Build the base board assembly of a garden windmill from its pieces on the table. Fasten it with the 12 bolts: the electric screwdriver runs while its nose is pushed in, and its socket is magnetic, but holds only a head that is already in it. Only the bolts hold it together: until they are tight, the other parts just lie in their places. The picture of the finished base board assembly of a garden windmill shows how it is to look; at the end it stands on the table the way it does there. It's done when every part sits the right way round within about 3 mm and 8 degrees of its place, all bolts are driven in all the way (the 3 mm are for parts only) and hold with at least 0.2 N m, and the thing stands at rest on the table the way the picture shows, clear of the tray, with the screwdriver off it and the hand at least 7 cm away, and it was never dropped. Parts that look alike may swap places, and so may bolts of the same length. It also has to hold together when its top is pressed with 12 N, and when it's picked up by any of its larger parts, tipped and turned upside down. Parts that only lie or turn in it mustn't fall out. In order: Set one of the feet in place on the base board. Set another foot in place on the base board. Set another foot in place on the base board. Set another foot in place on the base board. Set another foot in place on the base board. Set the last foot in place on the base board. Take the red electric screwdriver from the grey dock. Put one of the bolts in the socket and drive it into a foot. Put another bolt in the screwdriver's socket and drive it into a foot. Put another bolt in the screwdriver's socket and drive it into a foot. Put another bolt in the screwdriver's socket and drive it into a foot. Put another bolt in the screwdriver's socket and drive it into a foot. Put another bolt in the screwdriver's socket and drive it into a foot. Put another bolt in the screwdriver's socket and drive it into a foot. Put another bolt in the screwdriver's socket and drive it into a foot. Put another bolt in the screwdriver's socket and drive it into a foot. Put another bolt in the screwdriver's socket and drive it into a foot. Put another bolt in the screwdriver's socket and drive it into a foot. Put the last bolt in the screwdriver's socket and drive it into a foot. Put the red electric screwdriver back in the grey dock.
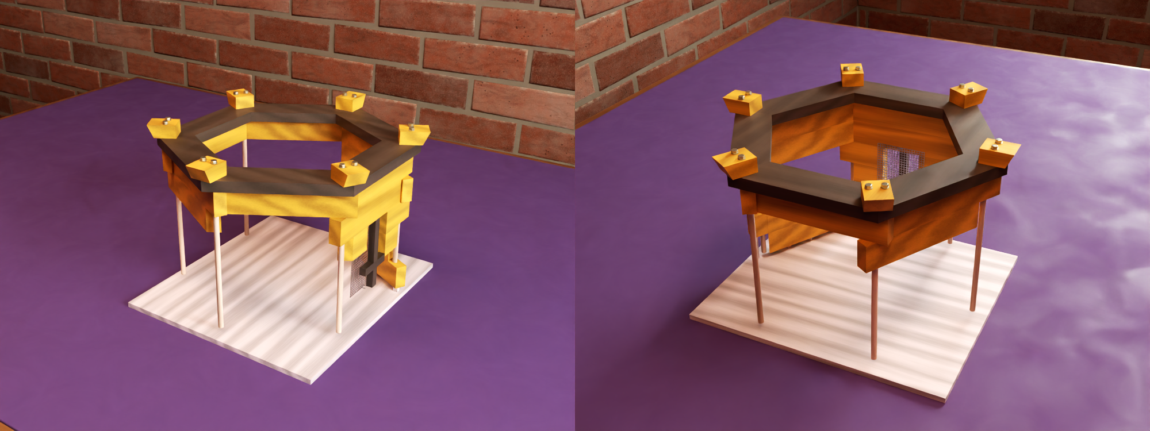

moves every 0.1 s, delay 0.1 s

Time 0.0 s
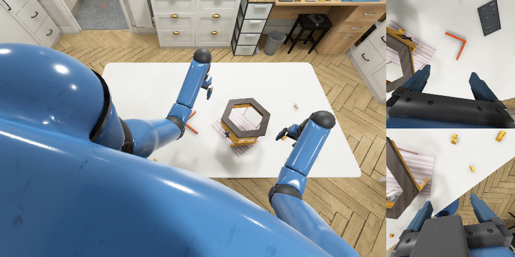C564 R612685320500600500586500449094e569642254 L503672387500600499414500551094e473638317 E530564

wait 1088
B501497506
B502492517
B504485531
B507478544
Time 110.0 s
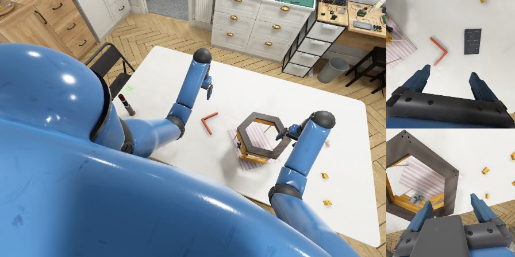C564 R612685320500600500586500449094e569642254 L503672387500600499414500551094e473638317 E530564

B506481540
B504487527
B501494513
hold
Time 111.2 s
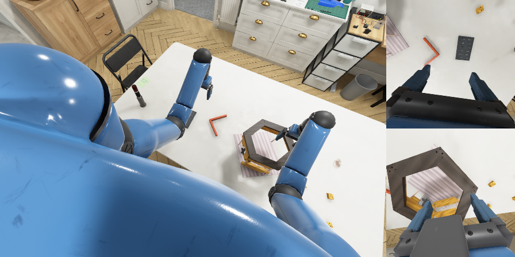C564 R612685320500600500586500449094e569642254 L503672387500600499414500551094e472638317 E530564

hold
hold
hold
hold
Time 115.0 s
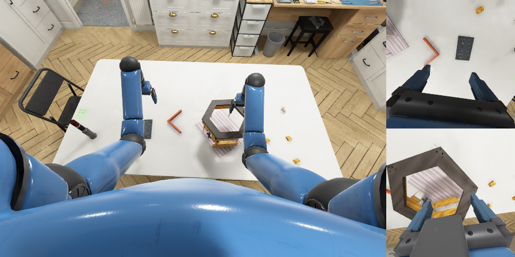C564 R556685366500600500600500497094e551641288 L428672372500600499400500502094e435638297 E501564

hold
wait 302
R501500499500500500460
R505501498502501500460
R511503496504503499460
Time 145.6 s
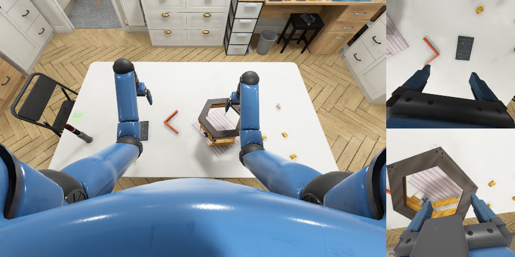C564 R553685368500600500600500500094e549641289 L425672371500600499400500500094e434638295 E500564

R520506492506507499460
R529509489509510498466
R538512486510512498500
R544513485511513497500
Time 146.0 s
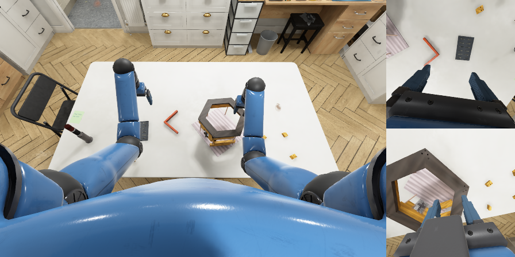C564 R561687365502600509599499490045e551645281 L425672371500600499400500500094e434638295 E500564

R546513484511514497500
R545513483510515496500
R545515483508515496500
R544517482507514497500
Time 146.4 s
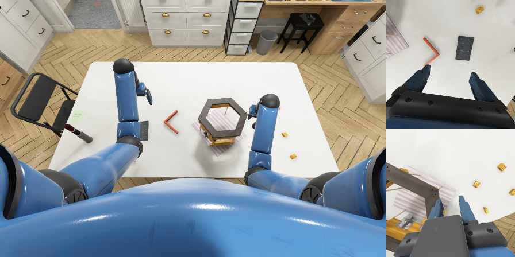C564 R581693358510597524595498469040e553649268 L425672371500600499400500500094e434638295 E500564

R543519480506514497500
R541520479506514496500
R540521478505514496500
R539523476504513497500
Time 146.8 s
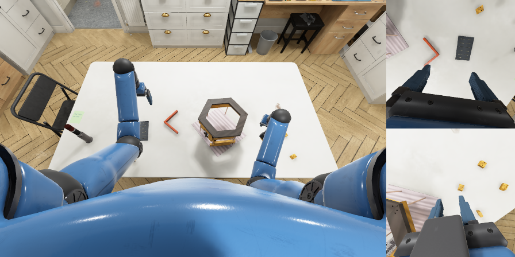C564 R600701349520593530586498449040e554651260 L425672371500600499400500500094e434638295 E500564

R539523477503513497500
R539523477503513497500
R540523476503513497500
R539524476503513497500
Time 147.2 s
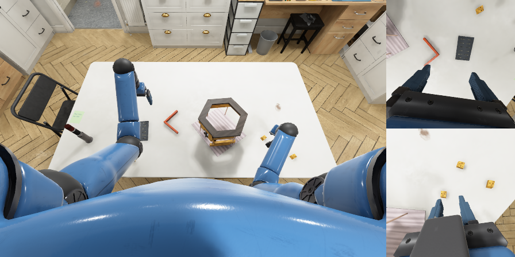C564 R618711339530591530574498433040e554651257 L425672371500600500400500500094e434638295 E500564

R539524476503513497500
R540524476502512498500
R540524477502512498500
R539522479502511498500
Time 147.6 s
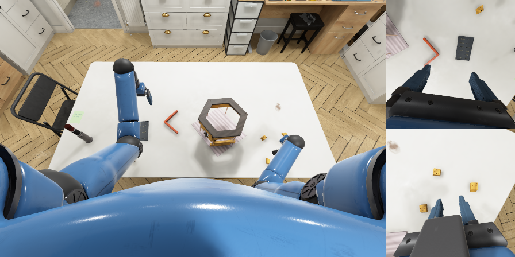C564 R635722329538588527560499420040e558651258 L425672371500600500400500500094e434638295 E500564

R534520481501510498500
R529517483501509499500
R520511487501506500500
R511505492500503500500
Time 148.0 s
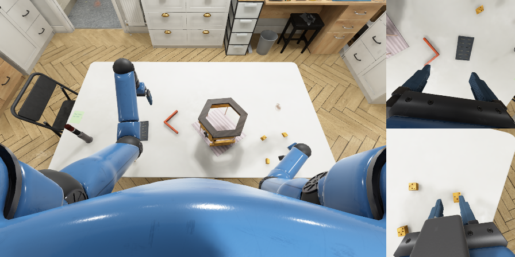C564 R650731320544587523547500412040e566649261 L425672371500600499400500500094e434638295 E500564

R505502496
hold
hold
hold
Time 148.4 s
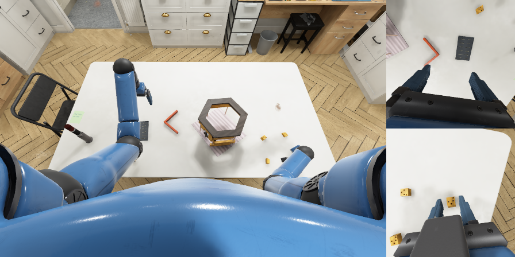C564 R654733318545587522544500410040e568648262 L425672371500600499400500500094e434638295 E500564

hold
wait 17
R500500500
R499502500
R499505501500501499500
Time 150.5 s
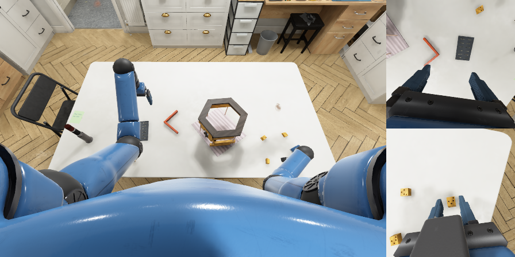C564 R653733318545587522544500410040e568648262 L425672371500600499400500500094e434638295 E500564

R498509501
R498512500
R500514500
R501513500
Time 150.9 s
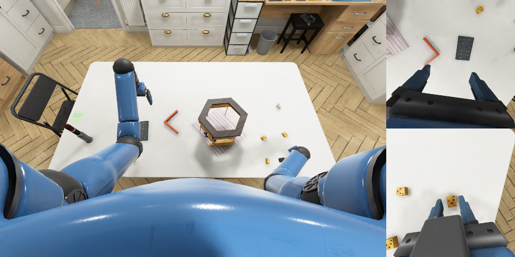C564 R653738318546586522544500410040e570648263 L425672371500600499400500500094e434638295 E500564

R500510500
R499507499
R500503500
hold
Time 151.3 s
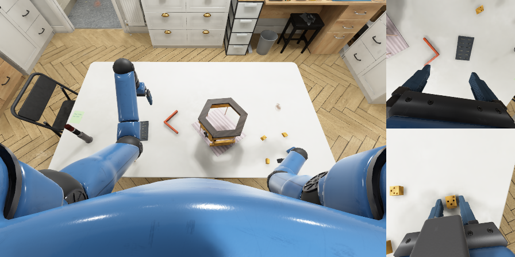C564 R653742318546586522544500410040e572647266 L425672371500600499400500500094e434638295 E500564

hold
R500500499500500500460
hold
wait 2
R499500500
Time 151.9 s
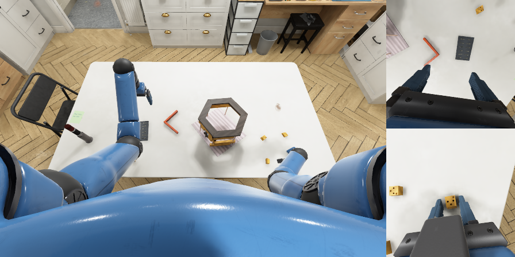C564 R653742318546586522544500410035e573646266 L425672371500600499400500500094e434638295 E500564

hold
hold
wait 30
R500499500
R500496500
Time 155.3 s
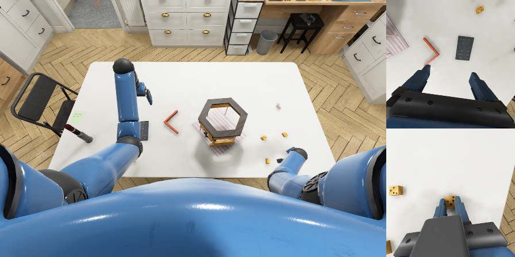C564 R653742318546586522544500410023e573646266 L425672371500600499400500500094e434638295 E500564

R500492500
R499486501501500501500
R495480504502502503500
R487476509504504506500
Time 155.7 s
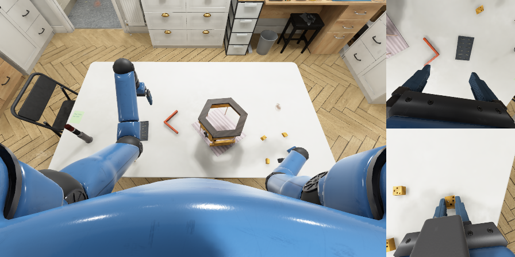C564 R652740318545586522544500410023e570647264 L425672371500600499400500500094e434638295 E500564

R480473514506507510500
R471474520508509514500
R465475525510511517500
R462476527510511519500
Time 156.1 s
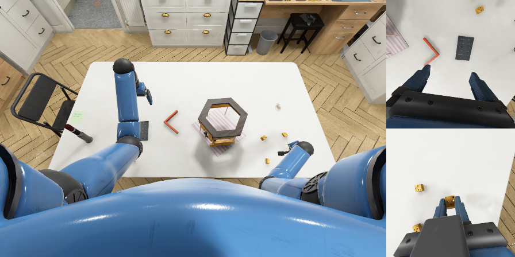C564 R644727324535590526533514407023e565649261 L425672371500600499400500500094e434638295 E500564

R462476527509511521500
R462475528508511522500
R462474528508510522500
R461475528507509522500
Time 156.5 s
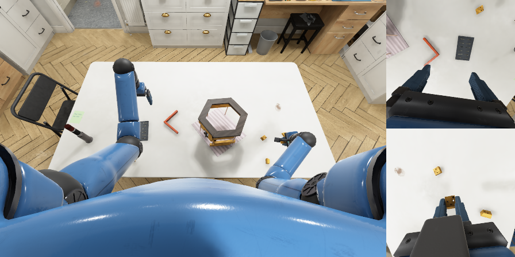C564 R627717336513593534510533406023e563650261 L425672371500600499400500500094e434638295 E500564

R460475528505508523500
R459474529504507524500
R459472530503507524500
R459471529502506523500
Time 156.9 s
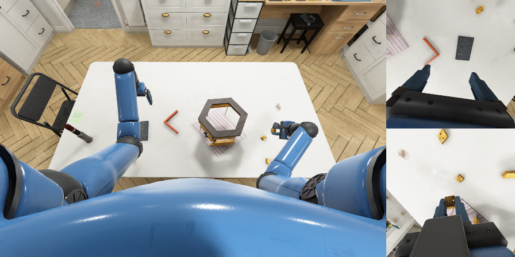C564 R610705348486590542486540409023e564649265 L425672371500600499400500500094e434638295 E500564

R459471528501504523500
R460472527500503524500
R461474528499503524500
R459479528498501524500
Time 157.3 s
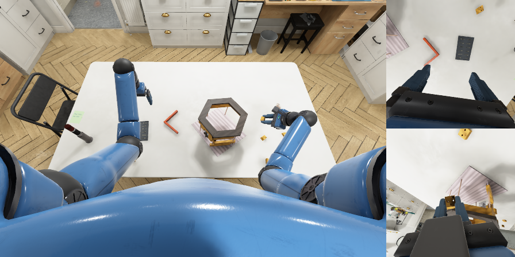C564 R594695359463582545468534411023e566647271 L425672371500600499400500500094e434638295 E500564

R458484528497500524500
R457490528496499523500
R458496527495499521500
R464500523496498518500
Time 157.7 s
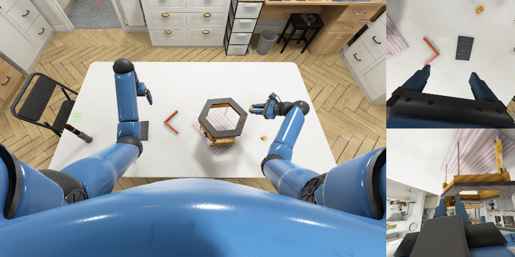C564 R573686372435564541458515410023e569643281 L425672371500600500400500500094e434638295 E500564

R473503518497498514500
R484506511498499509500
R492508505498500504500
R497507502
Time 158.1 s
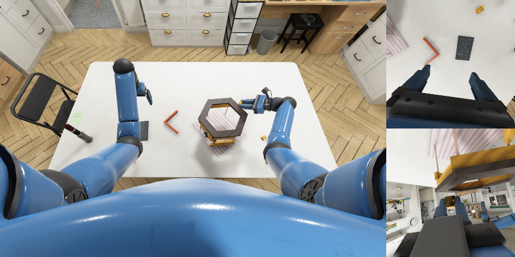C564 R562687379422551536459502409023e571637290 L425672371500600499400500500094e434638295 E500564

R499505500500500500500
hold
hold
R500500500
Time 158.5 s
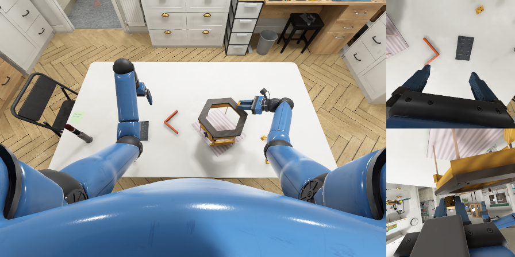C564 R560690380421549536459500409023e571637292 L425672371500600499400500500094e434638295 E500564

hold
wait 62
R500501500
R500502500
R500503500500500501500
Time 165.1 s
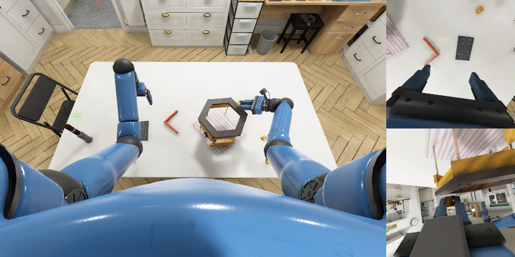C564 R560690380421550536459500409023e571636292 L425672371500600499400500500094e434638295 E500564

R500505500
R500506501
R500505501
R500503500
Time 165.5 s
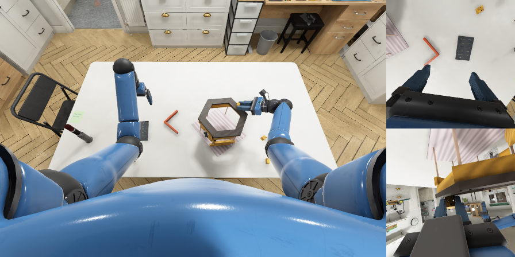C564 R560693381420549536459500409023e572635294 L425672371500600499400500500094e434638295 E500564

hold
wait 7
R500501500500500500516
hold
hold
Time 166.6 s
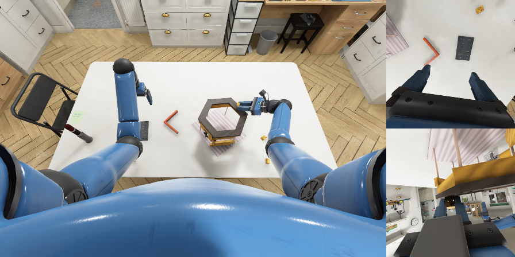C564 R560693381420549536459500409023e572635294 L425672371500600499400500500094e434638295 E500564

R500500500
hold
hold
hold
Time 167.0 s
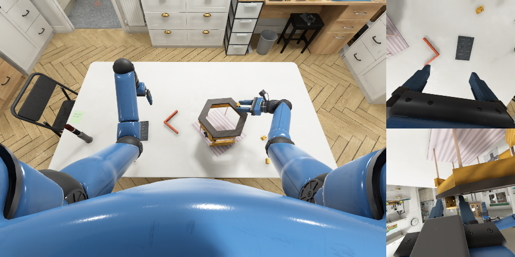C564 R560693381420549536459500409039e572635294 L425672371500600499400500500094e434638295 E500564

hold
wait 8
R500498500
R500496500
R500491500
